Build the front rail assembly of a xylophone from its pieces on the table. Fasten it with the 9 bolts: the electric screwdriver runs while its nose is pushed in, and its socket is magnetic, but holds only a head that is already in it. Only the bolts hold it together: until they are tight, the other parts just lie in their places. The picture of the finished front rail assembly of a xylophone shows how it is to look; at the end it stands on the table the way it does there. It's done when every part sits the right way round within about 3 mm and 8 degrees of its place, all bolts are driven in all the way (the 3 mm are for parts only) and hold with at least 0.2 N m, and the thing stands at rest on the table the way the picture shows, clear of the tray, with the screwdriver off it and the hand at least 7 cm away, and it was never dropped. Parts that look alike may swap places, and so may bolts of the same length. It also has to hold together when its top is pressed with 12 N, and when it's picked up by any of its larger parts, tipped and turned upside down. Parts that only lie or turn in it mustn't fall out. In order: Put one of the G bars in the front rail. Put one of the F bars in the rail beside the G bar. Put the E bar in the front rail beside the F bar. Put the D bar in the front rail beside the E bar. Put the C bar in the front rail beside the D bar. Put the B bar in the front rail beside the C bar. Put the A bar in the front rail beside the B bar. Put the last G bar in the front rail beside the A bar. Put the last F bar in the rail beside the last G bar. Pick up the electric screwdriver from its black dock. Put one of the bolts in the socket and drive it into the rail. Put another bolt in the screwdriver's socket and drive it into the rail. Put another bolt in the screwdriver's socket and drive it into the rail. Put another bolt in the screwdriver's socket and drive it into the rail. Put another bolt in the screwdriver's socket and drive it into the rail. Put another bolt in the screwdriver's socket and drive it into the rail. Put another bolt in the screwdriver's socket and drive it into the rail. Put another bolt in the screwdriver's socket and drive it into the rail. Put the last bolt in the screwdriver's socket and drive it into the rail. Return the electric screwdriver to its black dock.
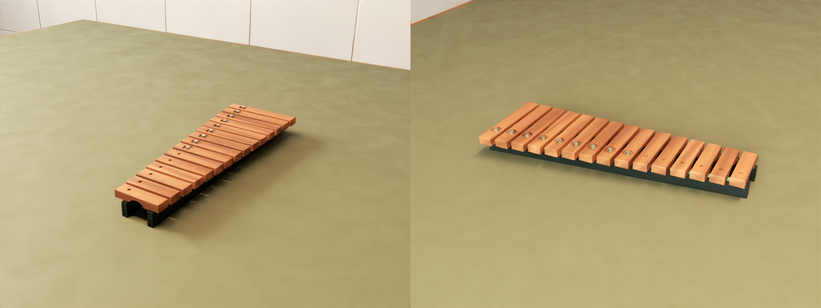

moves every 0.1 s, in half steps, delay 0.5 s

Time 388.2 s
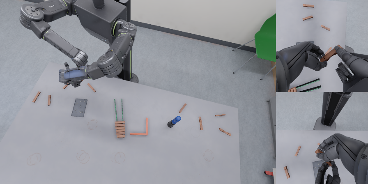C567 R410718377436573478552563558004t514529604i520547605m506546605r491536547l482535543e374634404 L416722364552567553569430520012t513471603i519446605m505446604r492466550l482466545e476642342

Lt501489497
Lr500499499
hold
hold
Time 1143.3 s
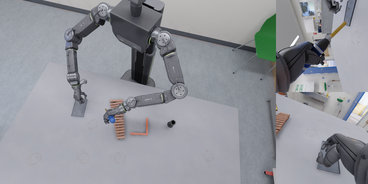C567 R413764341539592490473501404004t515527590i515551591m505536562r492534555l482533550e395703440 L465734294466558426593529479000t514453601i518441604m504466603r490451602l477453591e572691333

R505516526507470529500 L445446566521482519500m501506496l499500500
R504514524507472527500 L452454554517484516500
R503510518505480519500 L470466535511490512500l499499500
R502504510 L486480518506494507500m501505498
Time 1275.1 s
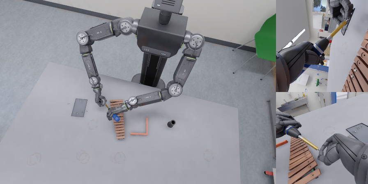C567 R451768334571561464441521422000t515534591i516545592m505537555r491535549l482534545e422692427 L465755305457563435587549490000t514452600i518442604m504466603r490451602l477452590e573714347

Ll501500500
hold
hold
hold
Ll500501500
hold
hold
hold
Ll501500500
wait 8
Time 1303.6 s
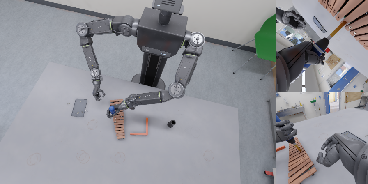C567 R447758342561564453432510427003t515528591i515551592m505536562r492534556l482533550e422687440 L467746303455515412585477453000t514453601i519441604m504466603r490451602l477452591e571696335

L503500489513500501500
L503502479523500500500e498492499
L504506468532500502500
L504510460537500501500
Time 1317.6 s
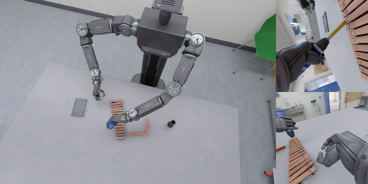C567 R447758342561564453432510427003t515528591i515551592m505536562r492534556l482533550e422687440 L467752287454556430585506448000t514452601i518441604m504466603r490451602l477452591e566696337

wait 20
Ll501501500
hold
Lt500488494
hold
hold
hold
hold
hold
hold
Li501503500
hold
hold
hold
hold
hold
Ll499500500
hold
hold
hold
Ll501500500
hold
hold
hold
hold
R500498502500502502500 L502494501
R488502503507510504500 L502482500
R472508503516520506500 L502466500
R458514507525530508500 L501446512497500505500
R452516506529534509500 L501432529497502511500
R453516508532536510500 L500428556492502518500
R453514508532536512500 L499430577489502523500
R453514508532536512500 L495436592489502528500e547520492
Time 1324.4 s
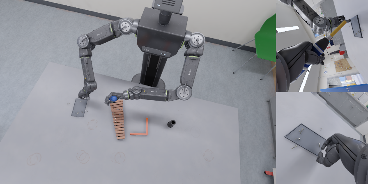C567 R410771345509598484402511515004t515528591i515551592m505536562r492534556l482533550e425695419 L464723320437524426578526443000t514452601i518441603m504466603r490451602l478452590e582701334

hold
hold
L502498501502500500500
hold
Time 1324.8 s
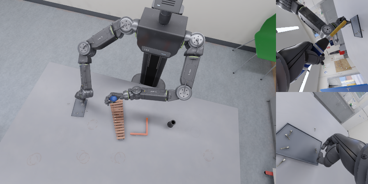C567 R402774345502600499406502534004t515528591i515551592m505536562r492534556l482533550e427694405 L464723320437524426578526443000t514452601i518441603m504466603r490451602l477453590e582700334

Ll501500500
hold
Lm501505497
hold
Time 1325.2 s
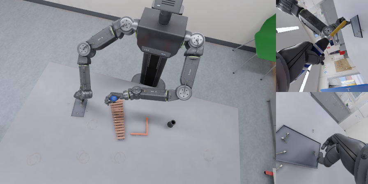C567 R400774346500600501407500536004t515528591i515551592m505536562r492534556l482533550e427693403 L464723320437524426578526443000t514452601i518441603m504466603r490451602l477453590e582700334

hold
Ll500501500
hold
hold
Ll500499500
hold
hold
Lm501504498l500501500
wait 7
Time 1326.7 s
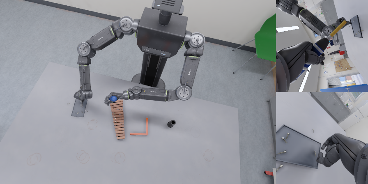C567 R400774345500600501407500536004t515528591i515551592m505536562r492534556l482533550e427693403 L464723320437524426578526443000t514452601i518441603m504466603r490451602l477453590e582700334

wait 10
R502504501
R502516500500502500500e508504483
R502528500500504500500 Li501502500
R501534498
R503534497
R504530499 Ll500499500
R502520501
hold
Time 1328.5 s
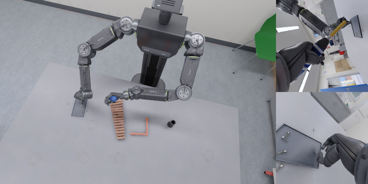C567 R400776345500600501407500536004t515528591i515551592m505536562r492534556l482533550e428693403 L464723320437524426578526443000t514452601i518441603m504466603r490451602l477453590e582700334

Ll500501500
hold
hold
Rt500503499i500498499r500500499
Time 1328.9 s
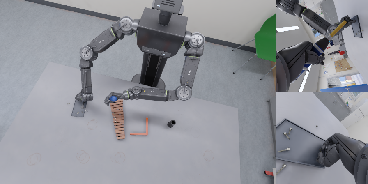C567 R400782345501600501407500538004t515528591i515551592m505536562r492534556l482533550e430696399 L464723320437524426578526443000t514452601i519441604m504466603r490451602l477452590e582700334

Rt501506498i501495498m500500498r500500498l500500498 Ll501500500
Rt501508497i501493497m500500497r500500497
Rl501500498
Rt500505498i500496499m500500497r500500498l501500498
Rm500500497r500500498
Ri501496499r500500498l500500498 Ll500501500
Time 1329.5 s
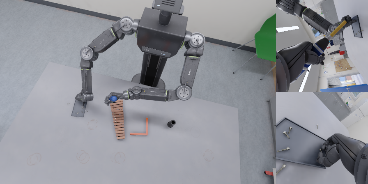C567 R400783345500600501407500538003t515528590i515551591m505536562r492534555l482533550e431697399 L464723320437524426578526443000t514452601i519441604m504466603r490451602l476453590e582701334

Rt500503499m500500497r500500498l500500498
R502498501t500501500i501497500r500500498
Ri500499500m500500498r500501498l500501498
Rt500499501m500501499l500501499 Ll500499500
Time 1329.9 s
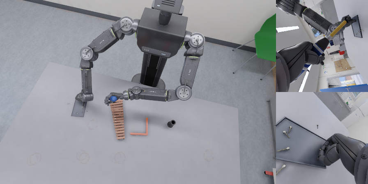C567 R400783345500600501407500538000t516534588i516546589m505536559r492534553l483533548e431697399 L464723320437524426578526443000t514452601i519441604m504466603r490451602l477452590e582701334

Ri499500500m500501501r500501500l500501500
Rm500500503r500501502l500500502
Rt500499501i500501501 Ll501501500
Rm500500503r500500503l500499502
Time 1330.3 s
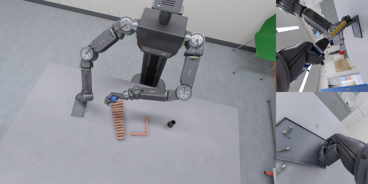C567 R400783345500600501407500538000t515534589i516545590m505536555r492533550l482533545e431697399 L464723320437524426578526443000t514452601i519441604m504466603r490451602l477453590e582701334

Rt500498501i500502501m500500503l500500502
Rm500500503r500499503l500500502
Ri499502501l500500502
Rt499500500i499501501m500500502
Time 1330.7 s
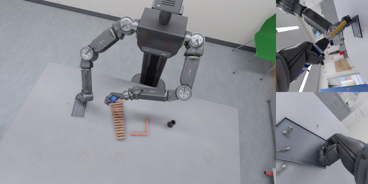C567 R400783345500600501407500538000t515533589i516545590m505537556r492535550l482534545e431697399 L464723320437524426578526443000t514452601i519441604m504466603r490451602l477452590e582701334

Rt500502499i500498500m500500501
Rt500503499i500497499m500500498r500500498l500500498
hold
Rm500500497
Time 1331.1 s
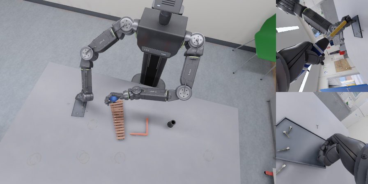C567 R400783345500600501407500538000t515533590i516546591m505537559r492535552l482533547e431697399 L464723320437524426578526443000t514452601i519441604m504466603r490451602l477452591e582701334

Rt500502499m500500497r500500498l501501498
Rr500500498
Rm500500498r500500498 Li499503500l499500500
Rm500501498r500501498l500500499
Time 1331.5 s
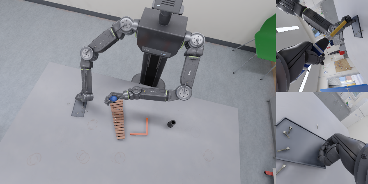C567 R400783345500600501407500538000t515533589i516545590m505536560r492534553l482533548e431697399 L464723320437524426578526443000t514452601i519441604m504466603r490451602l477452591e582701334

hold
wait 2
Ll501500500
hold
hold
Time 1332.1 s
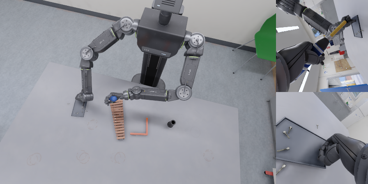C567 R400783345500600501407500538000t515534589i516545590m505537555r492534550l482534545e431697399 L464723320437524426578526443000t514452601i518441604m504466603r490451602l476452591e582701334

hold
hold
Ll500501500
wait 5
R503498503492502502500
R503496503485502506500
R503494505478500510500e486490524
R503492505474500511500
R503490505470500512500
R503488505470500512500
R504484507468500512500
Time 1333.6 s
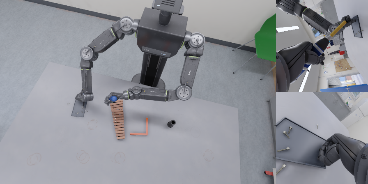C567 R400783345500600501407500538000t515534589i516545590m505538555r492535549l482534545e431697399 L464723320437524426578526443000t514452601i518441604m504467603r490451602l477452591e582701334

R506478507465500515500 L502498501
R512474507460496514500
R521474509458490513500
R535476508459482509500
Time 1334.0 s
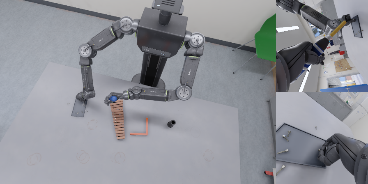C567 R400782345494599485408500538000t515534589i516545591m505538555r492535549l482534545e428695404 L464723320437524426578526443000t514452601i518441604m504467603r490451602l477452591e582700334

R548482508462478506500i500498499
R558486508463472501500e497504554
R564490506467468500500e505522569
R564490506467466500500e515538581
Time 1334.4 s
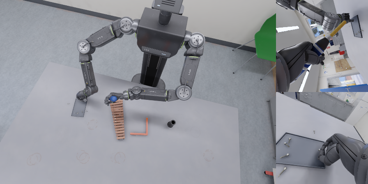C567 R401779345486593466407500538000t515534589i516545591m505538555r492535549l482534545e425694412 L464723320437524426578526443000t514452601i518441604m504467603r490451602l477452591e582701334

R562490509467466500500e524548587 Lt499488494m501504498
R562490509467466500500e533550589
R565492510467466500500e543554586
R565492510469466500500
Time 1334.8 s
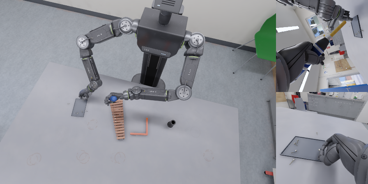C567 R407775345488582444404504526000t515534589i516545590m505538555r492535549l482534545e423692421 L464723320437524426578527443000t514452601i518441604m504467603r490451602l477452591e582701334

R565492510467466500500
R562492509467466500500
R558492508468466502500
R558490508468466502500
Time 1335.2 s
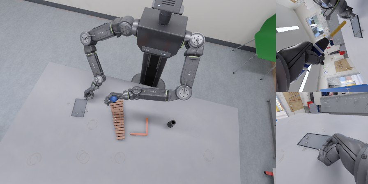C567 R419773345502569428400508505000t515534589i516545590m505537555r492535549l482534545e426699435 L464723320437524426578526443000t514452601i518441604m504466603r490451602l477452591e582701334

R558490508468466502500
R558492510469468502500e718614531
R559498514471468501500t500502500
R560500516473468501500e692578467
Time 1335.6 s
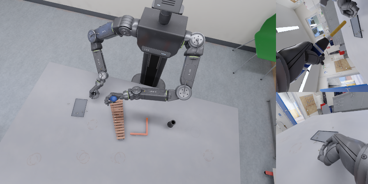C567 R429772346516557419401508485000t515534589i516545590m505537555r492535549l482534545e436709449 L464723320437524426578526443000t514452601i518441604m504466603r490451602l477452591e582701334

R559498512473470499500e622544462
R543494506477478500500i500498499
Rt500502499
hold
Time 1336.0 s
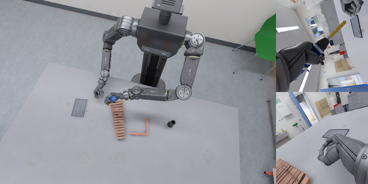C567 R441769346536538415408502462000t515534589i516544590m505537555r492535549l482534545e460725460 L463723320437524426578526443000t514452601i518441604m504466603r490451602l477452591e582701334

hold
hold
hold
hold
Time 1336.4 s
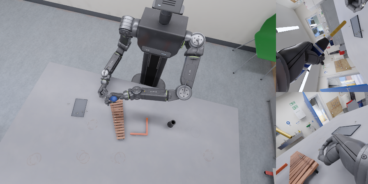C567 R451768348551526418416495447000t515535590i516544590m505537555r492535549l482534545e486735455 L464723320437524426578527443000t514452601i518441604m504466603r490451602l477452591e582701334

hold
Ri500498500
hold
hold
Rt501503498
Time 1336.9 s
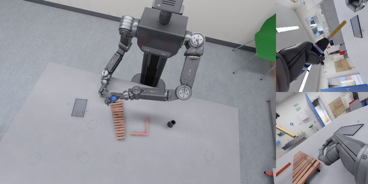C567 R452768348552524418417494445000t515535590i516544590m505537555r492535549l482534545e487735454 L464723320437524426578526443000t514452601i518441604m504466603r490451602l477452591e582701334

Ri501497499
hold
hold
Ri500498499
hold
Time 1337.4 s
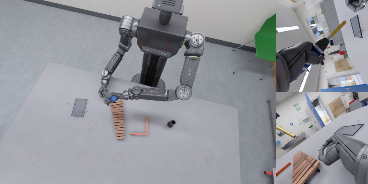C567 R452768348552524418417494445000t515535590i516544591m505537555r492535549l482534545e487735454 L464723320437524426578526443000t514452601i518441604m504466603r490451602l477452591e582701334

hold
hold
hold
hold
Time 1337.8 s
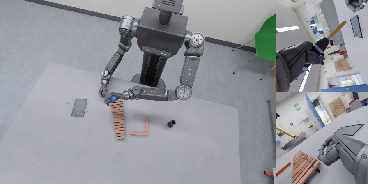C567 R452768348552524418417494445000t515534590i517544591m505537555r492535549l482534545e487735454 L464723320437524426578526443000t514452601i518441604m504466603r490451602l477452591e582701334

hold
hold
hold
hold
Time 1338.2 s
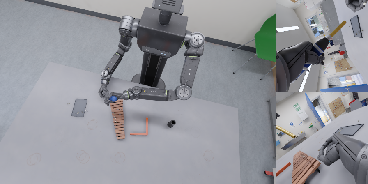C567 R452768348552524418417494445000t515534590i516544591m505537555r492535549l482534545e487735454 L464723320437524426578526443000t514452601i518441604m504466603r490451602l477452591e582701334

hold
hold
hold
hold
Li501503499
hold
Ll501500500
Li500502500
hold
hold
hold
Lt500488494
hold
Ll500501500
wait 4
Ll500499500
hold
L503502505505492497500
L502510508508482492500l500501499
L502518510513472486500
L502522510514466482500
L502524510515464480500l500501500
L502526510515462480500
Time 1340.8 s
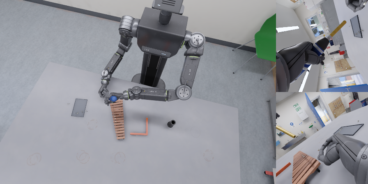C567 R452768348552524418417494445000t515534590i516544591m505537555r492535549l482534545e487735454 L464723320438524426578526443000t514452601i518441604m504466603r490451602l477451591e582701334

L502526510516462481500
L502526510516462481500
L502524510518464481500e456520530
L502522510518464481500l501500500e458530538
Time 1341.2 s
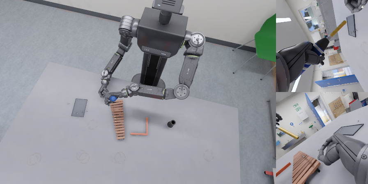C567 R452768348552524418417494445000t515534590i516544591m505537555r492535549l482534545e487735454 L464727321452534419588524458000t514452601i518441604m504466603r490451602l477452590e578698334

L502522510518462481500e458538544
L502524508516462481500
L502526510514466482500
L501526510513470484500
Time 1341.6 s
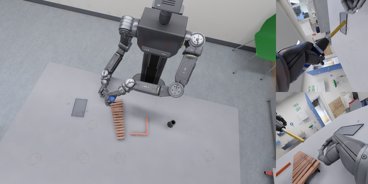C567 R452768348552524418417494445000t515534590i516544591m505537555r492535549l482534545e487735454 L465732321475545414597516480000t514452601i518441604m504466603r490451602l477453590e570697336

L499526513510478489500
L498522515l500501500
L497516513
hold
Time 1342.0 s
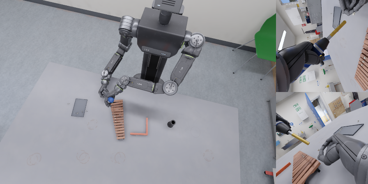C567 R452768348552524418417494445000t515534590i516544591m505537555r492535549l482534545e487735455 L465737322499555416600506503000t514452601i518441604m504466603r490451602l477452590e563703343

L501502504l500499500
hold
hold
Ll500501500
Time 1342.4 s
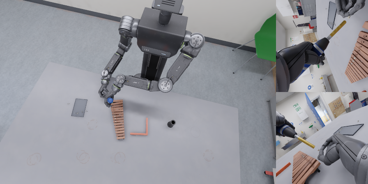C567 R452768348552524418417494445000t515534590i516544591m505537555r492535549l482534545e487735455 L465742324513559420599499515000t514452601i518441604m504466603r490451602l477453590e556704348

hold
hold
hold
hold
hold
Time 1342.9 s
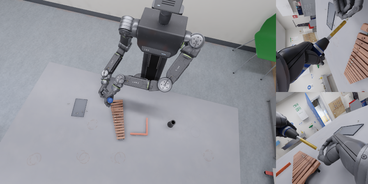C567 R452768348552524418417494445000t515534590i516544591m505537555r492535549l482534545e487735455 L465743325513559420599499515000t514452601i518441604m504466603r490451602l477452590e555705349

hold
hold
hold
hold
Lm501505497
hold
hold
Li500503500
hold
Lm501504498
Ll501500500
hold
hold
hold
Ll500501500
hold
hold
hold
hold
hold
Ll500499500
hold
hold
Ll500501500
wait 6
L502498501500500502500
L500498502500502502500
L499500502502506501500
L497502503502508501500l501500500e507506502
L497502503500508502500
L499502502500508502500e508516508
L499500502500506502500
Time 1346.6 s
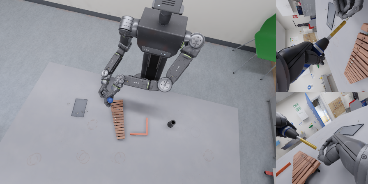C567 R452768348552524418417494445000t515534590i516544591m505537555r492535549l482534545e487735455 L465743325512559420599499515000t514452601i518441604m504466603r490451602l477452591e555705349

hold
L500496502500502502500
hold
hold
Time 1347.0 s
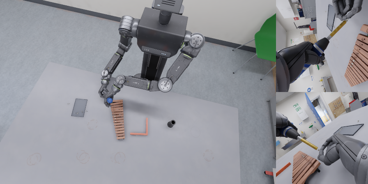C567 R452768348552524418417494445000t515534590i516544591m505537555r492535549l482534545e487735454 L464744325509559420599500511000t514452601i518441604m504466603r490451602l477452591e556706349

hold
hold
Ll500501500
hold
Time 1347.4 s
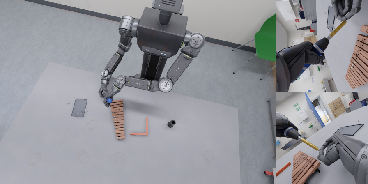C567 R452768348552524418417494445000t515534590i516544591m505537555r492535549l482534545e487735454 L463744325507559420600501509000t514452601i518441604m504466603r490451602l477452591e557708350

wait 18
Ll499500500
hold
hold
hold
L504498501l501500500
L502500501
hold
L501500504
hold
L503500503m501504498
R502496501t501503499 Li499503499
L503500503
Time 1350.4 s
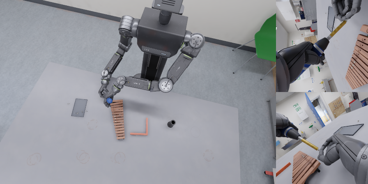C567 R452768348552524418417494445000t515534590i516544591m505537555r492535549l482534545e487735454 L463744325506559420600501509000t514452601i518441604m504466603r490451602l477452591e557708350

L503498503501496498500
R502498501 L504498507504488493500
L506498507506482490500
hold
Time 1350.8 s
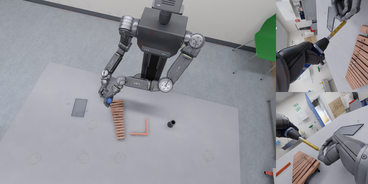C567 R452768348552524418417494445000t515534590i516544591m505537555r492535549l482534545e487735454 L463745325506559420600501508000t514452601i518441604m504466603r490451602l477452591e557708350

Rt500504498i500497498 L503498503502496500500
L500498502498510507500
L498498500495520512500t499488494
L496496501491528515500
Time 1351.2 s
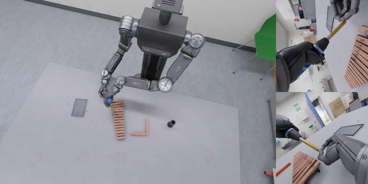C567 R452768348552524418417494445000t515534590i516544591m505537555r492535549l482534545e487735455 L463745325509560420599499511000t514452601i517442603m504466603r490451602l477452591e556708351

L496496501491526515500
L498498500
L500500502499504502500
L505500503505490495500
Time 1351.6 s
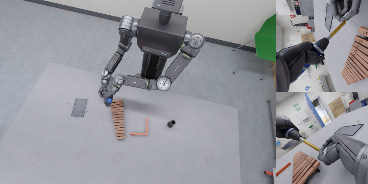C567 R452768348552524418417494445000t515534590i516544591m505537555r492535549l482534545e487735455 L464746326515561422599497516000t514452601i517441603m504466603r490451602l477452591e555708352

L507498504506482490500
L507496504
L506492500
L505486497502498500500
